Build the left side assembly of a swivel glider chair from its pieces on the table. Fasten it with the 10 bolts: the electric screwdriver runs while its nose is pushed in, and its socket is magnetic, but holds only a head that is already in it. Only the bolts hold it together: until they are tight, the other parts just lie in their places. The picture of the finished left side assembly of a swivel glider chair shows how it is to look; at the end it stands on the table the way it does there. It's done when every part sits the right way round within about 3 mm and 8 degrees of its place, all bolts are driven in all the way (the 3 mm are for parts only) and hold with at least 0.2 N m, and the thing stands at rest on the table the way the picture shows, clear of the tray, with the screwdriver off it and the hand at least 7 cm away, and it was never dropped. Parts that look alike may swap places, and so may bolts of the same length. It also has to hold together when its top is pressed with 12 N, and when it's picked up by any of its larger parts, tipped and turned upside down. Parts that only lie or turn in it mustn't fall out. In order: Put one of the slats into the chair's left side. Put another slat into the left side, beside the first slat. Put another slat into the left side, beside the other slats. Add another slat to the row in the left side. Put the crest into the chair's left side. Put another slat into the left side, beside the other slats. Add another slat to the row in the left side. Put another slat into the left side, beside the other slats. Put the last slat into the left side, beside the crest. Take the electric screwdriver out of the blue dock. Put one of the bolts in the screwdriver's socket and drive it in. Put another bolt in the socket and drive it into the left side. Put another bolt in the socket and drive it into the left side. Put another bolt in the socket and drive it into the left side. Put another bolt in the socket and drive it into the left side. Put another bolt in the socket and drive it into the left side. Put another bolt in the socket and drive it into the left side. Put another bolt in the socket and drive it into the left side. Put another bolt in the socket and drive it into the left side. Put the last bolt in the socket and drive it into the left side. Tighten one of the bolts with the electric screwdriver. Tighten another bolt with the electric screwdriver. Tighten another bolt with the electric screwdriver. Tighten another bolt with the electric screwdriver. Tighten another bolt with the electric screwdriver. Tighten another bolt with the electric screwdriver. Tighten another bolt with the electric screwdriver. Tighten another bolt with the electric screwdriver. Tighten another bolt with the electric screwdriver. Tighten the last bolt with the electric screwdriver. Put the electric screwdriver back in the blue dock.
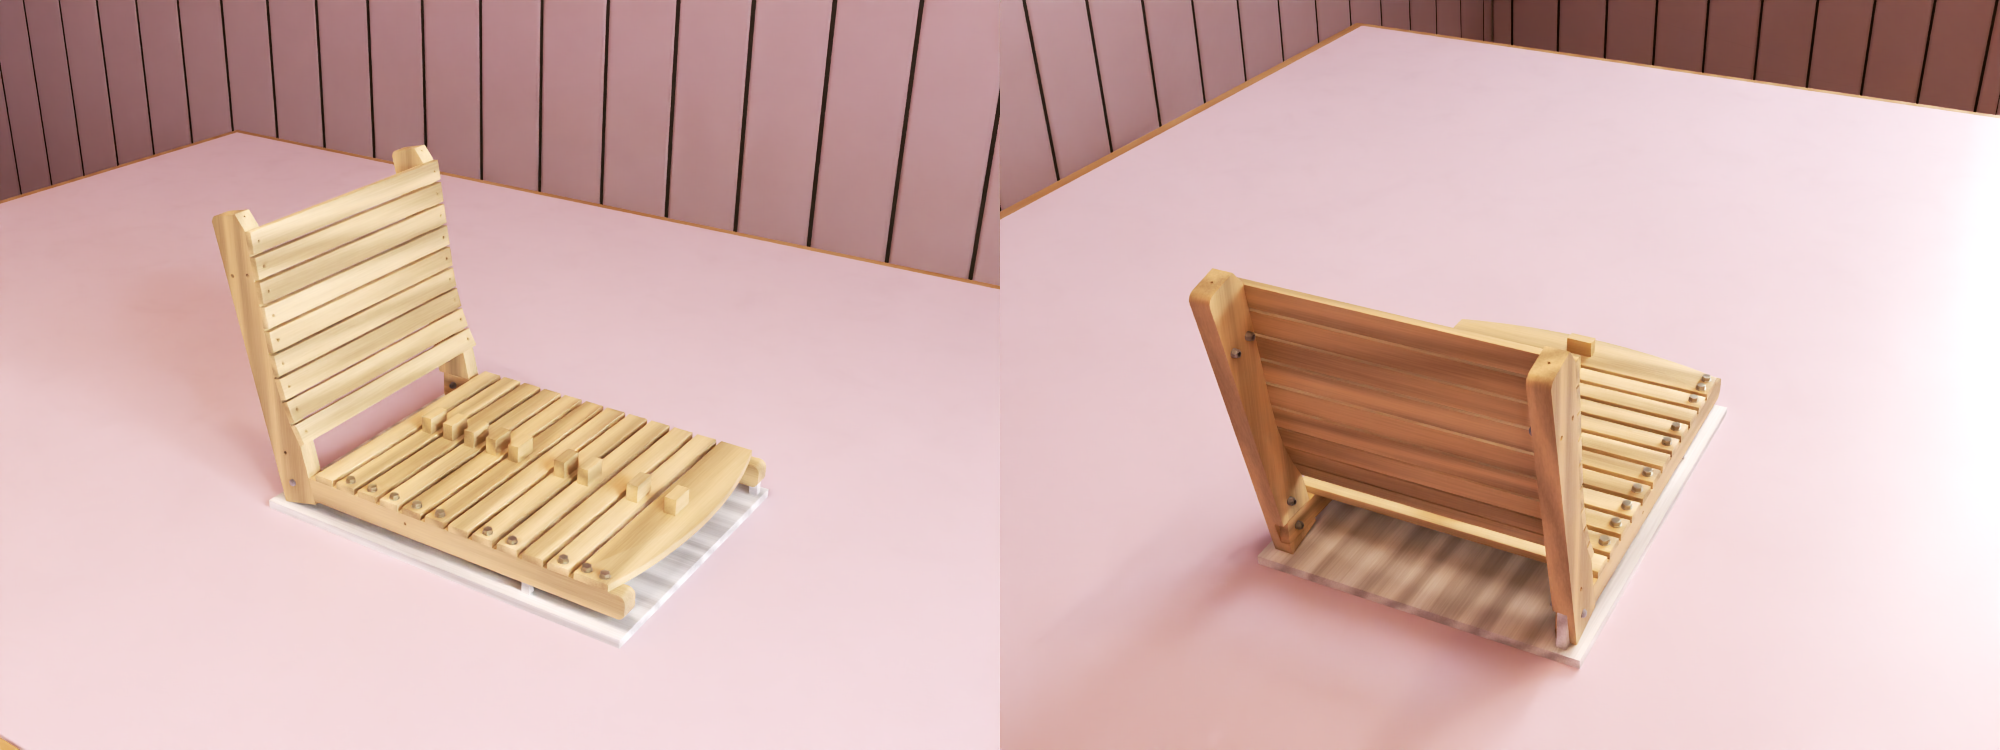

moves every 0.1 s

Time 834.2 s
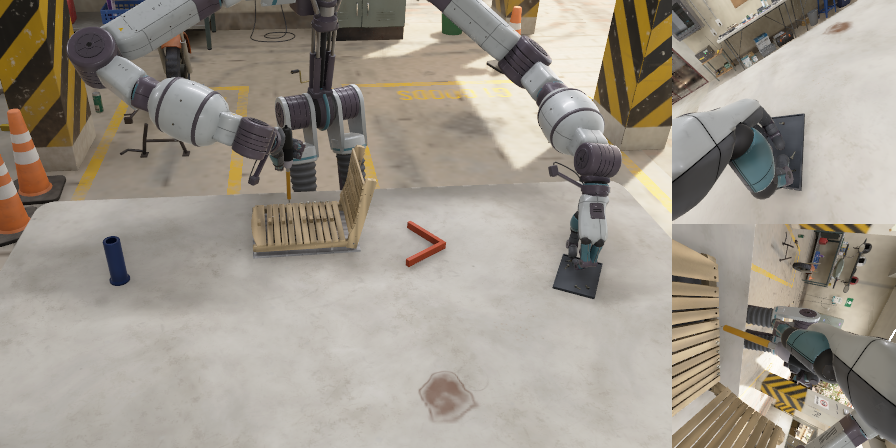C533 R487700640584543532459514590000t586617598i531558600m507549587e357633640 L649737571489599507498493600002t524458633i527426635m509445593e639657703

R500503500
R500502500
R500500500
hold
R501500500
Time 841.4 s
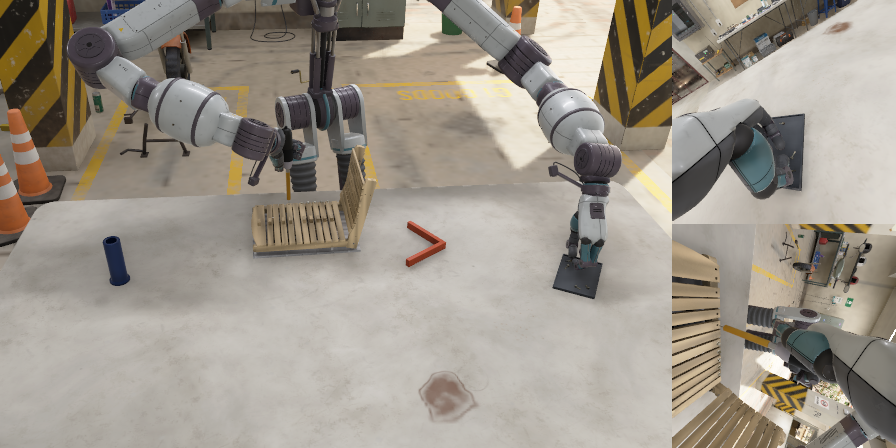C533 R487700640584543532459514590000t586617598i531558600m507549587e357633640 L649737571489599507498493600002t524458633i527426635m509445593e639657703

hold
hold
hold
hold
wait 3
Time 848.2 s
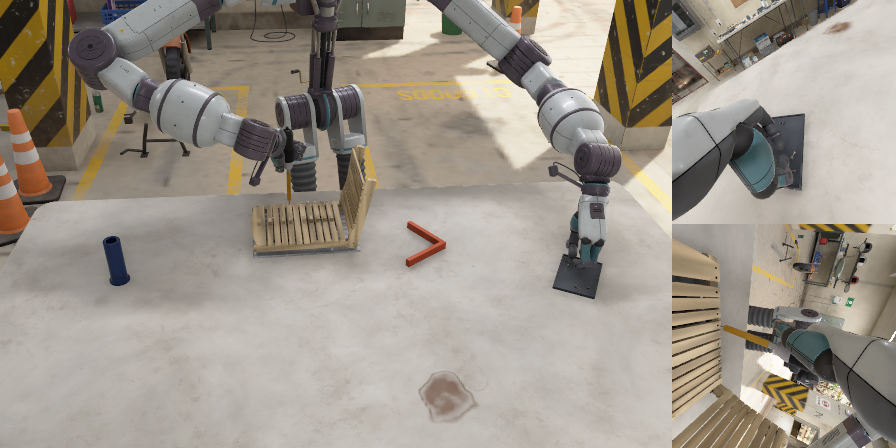C533 R487701641584544532459513590000t586617598i531558600m507549587e358634640 L649737571489599507498493600002t524458633i527426635m509445593e639657703

R499497499
hold
R500497500
hold
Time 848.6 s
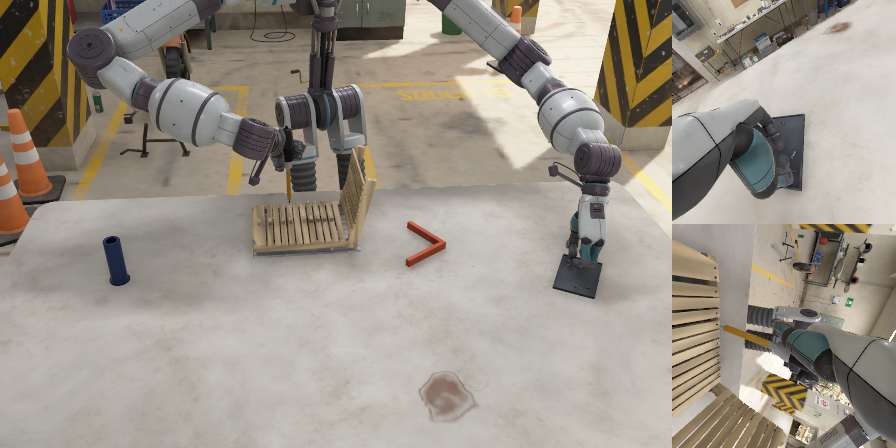C533 R487700641584543532459514590000t586617598i531558600m507549587e357633640 L649737571490599507498493600002t524458633i527426635m509445593e639657703

hold
hold
hold
hold
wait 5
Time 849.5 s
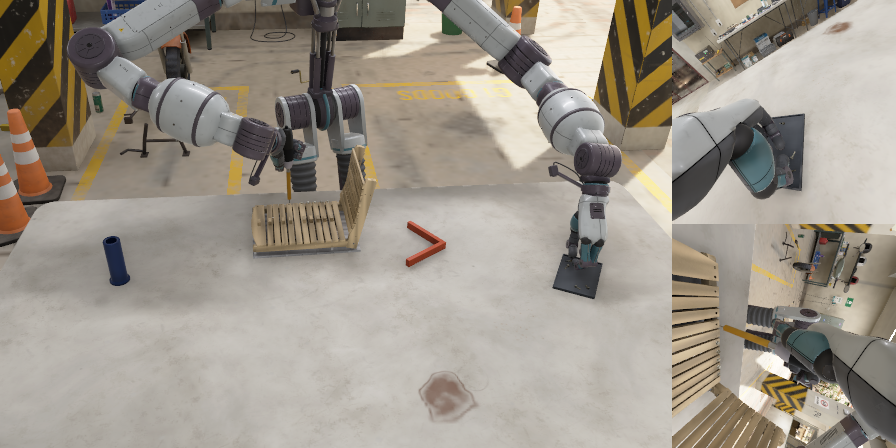C533 R487700641584543532459514590000t586617598i531558600m507549587e357633640 L649737571489599507498493600002t524458633i527426635m509445593e639657703

hold
hold
hold
hold
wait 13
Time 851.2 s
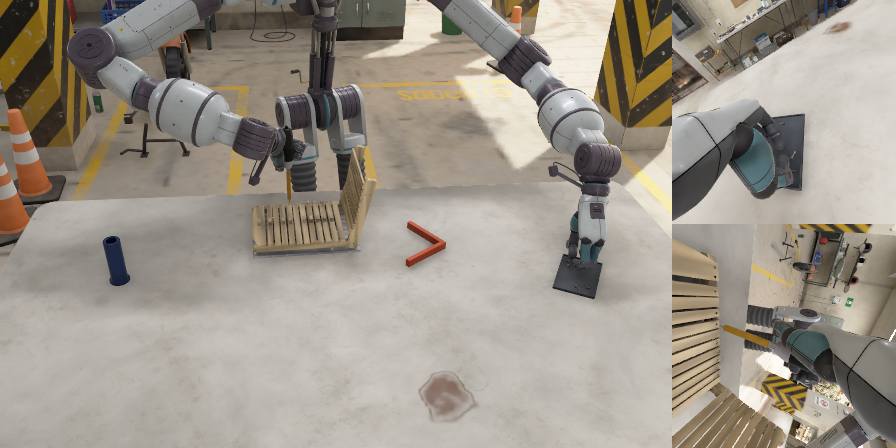C533 R487700641584543532459514590000t586617598i531558600m507549587e357633640 L649737571489599507498493600002t524458633i527426635m509445593e639657703

hold
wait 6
R499500500
hold
R499501500
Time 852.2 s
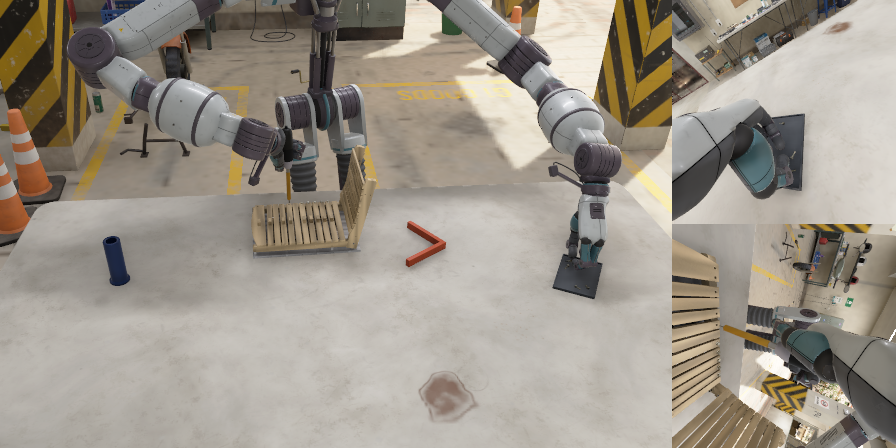C533 R487700641584543532459514590000t586617598i531558600m507549587e357633640 L649737571489599507498493600002t524458633i527426635m509445593e639657703

hold
R500501500
R500501499
hold
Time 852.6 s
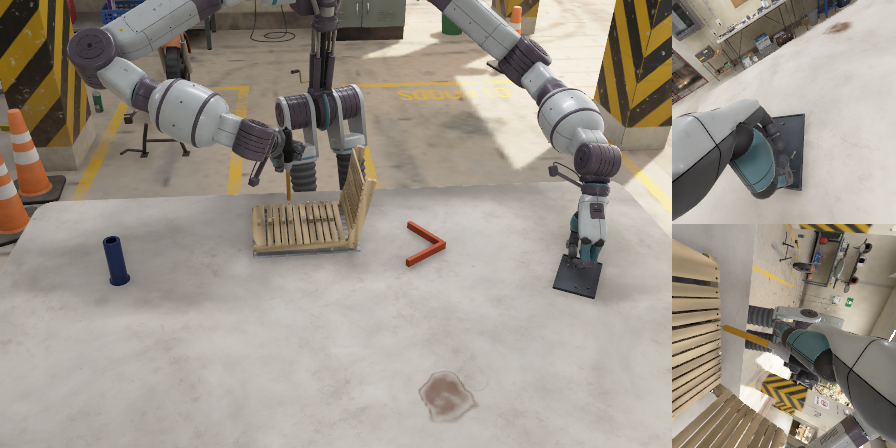C533 R487701641584543532459514590000t586617598i531558600m507549587e357633640 L649737571489599507498493600002t524458633i527426635m509445593e639657703

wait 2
R500499499
hold
R500500500
hold
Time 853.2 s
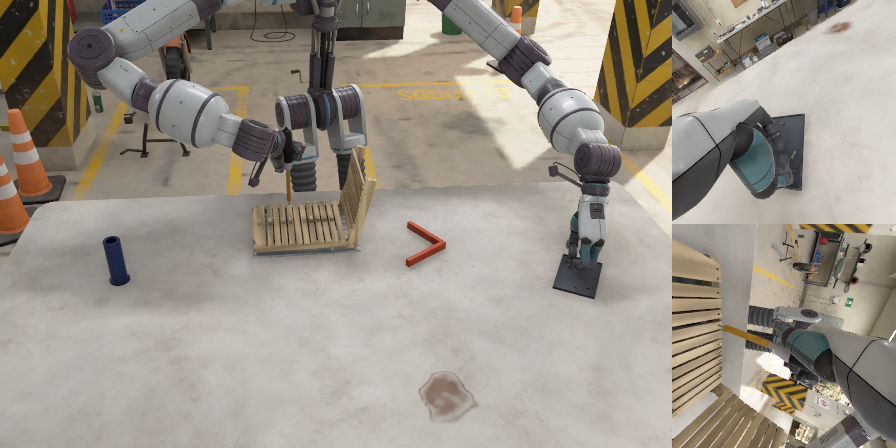C533 R487701640584543532459514590000t586617598i531558600m507549587e357633640 L649737571489599507498493600002t524458633i527426635m509445593e639657703

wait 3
R500500499
hold
R500500500
R500500501
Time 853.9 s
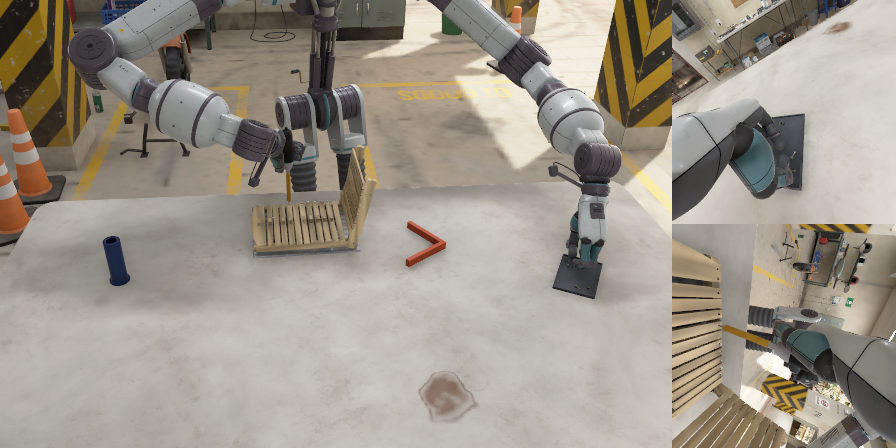C533 R487701640584543532459513590000t586617598i531558600m507549587e357634640 L649737571489599507498493600002t524458633i527426635m509445593e639657703

hold
R499500500
hold
hold
R500501500
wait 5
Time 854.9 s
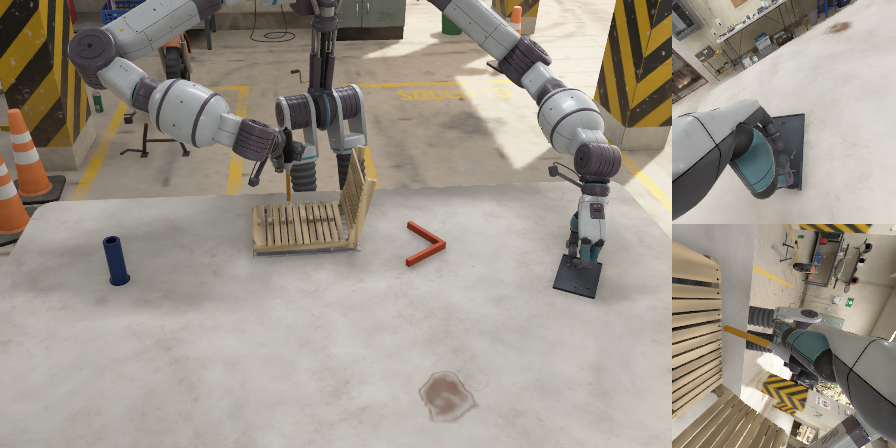C533 R487701640584544532458514590000t586617598i531558600m507549587e357633640 L649737571489599507498493600002t524458633i527426635m509445593e639657703

hold
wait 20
R500500499
R500498499
R500497499
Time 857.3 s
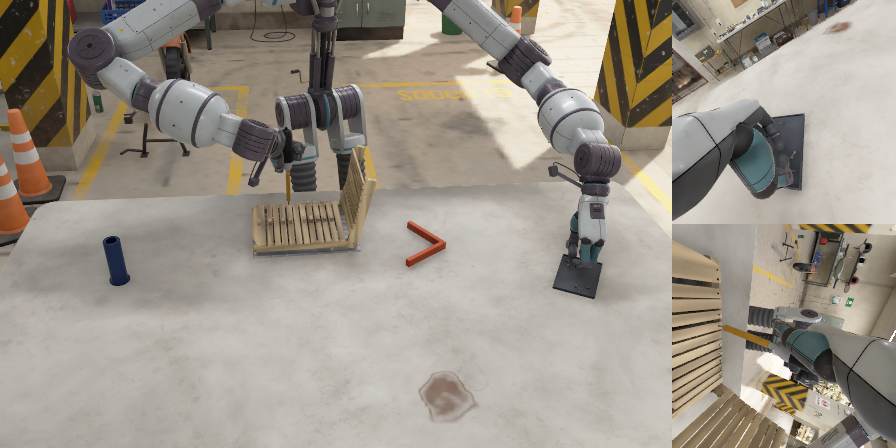C533 R487701640584544532459514590000t586617598i531558600m507549587e357633640 L649737571489599507498493600002t524458633i527426635m509445593e639657703

R500496500
R500497501
hold
hold
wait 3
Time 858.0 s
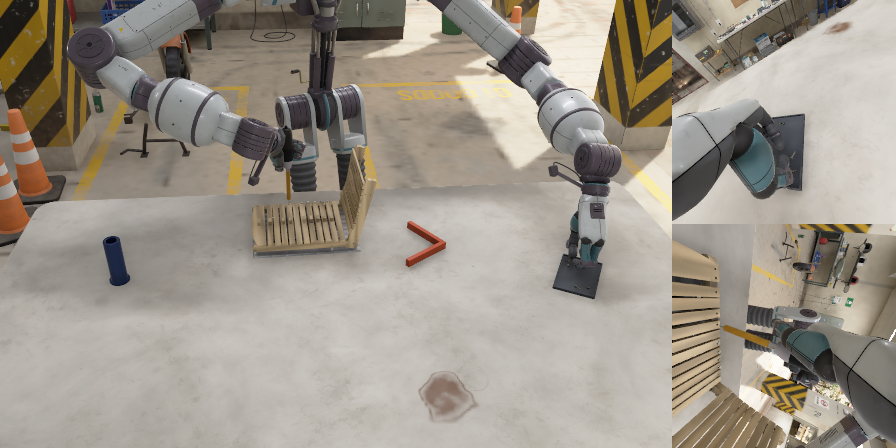C533 R487700640584543532459514590000t586617598i531558600m507549587e357633640 L649737571489599507498493600002t524458633i527426635m509445593e639657703

hold
hold
hold
hold
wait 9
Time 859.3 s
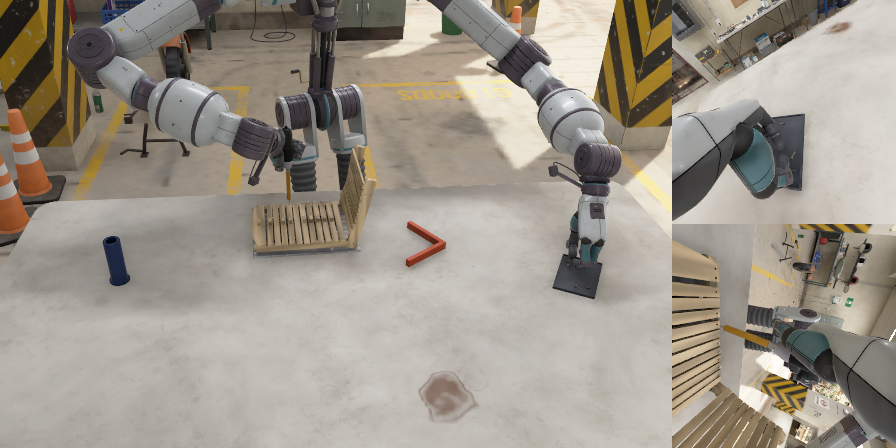C533 R487700640584543532459514590000t586617598i531558600m507549587e357633640 L649737571489599507498493600002t524458633i527426635m509445593e639657703

hold
hold
hold
hold
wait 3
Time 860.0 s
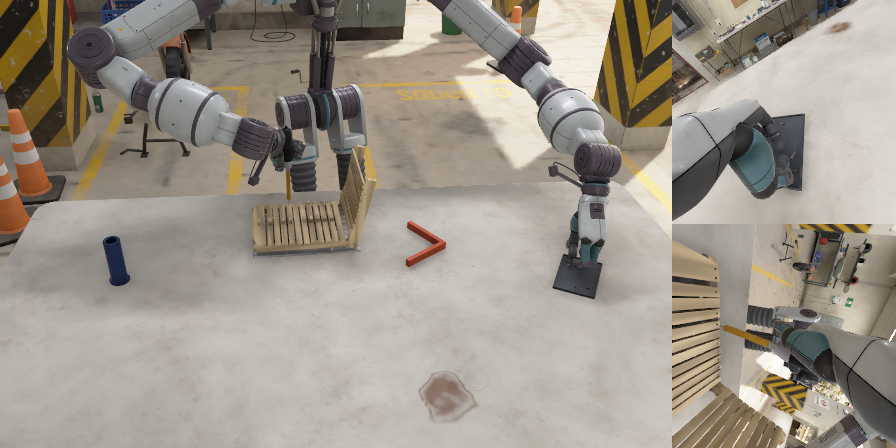C533 R487700640584543532459514590000t586617598i531558600m507549587e357633640 L649737571489599507498493600002t524458633i527426635m509445593e639657703

hold
hold
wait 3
R501500500
R501501500
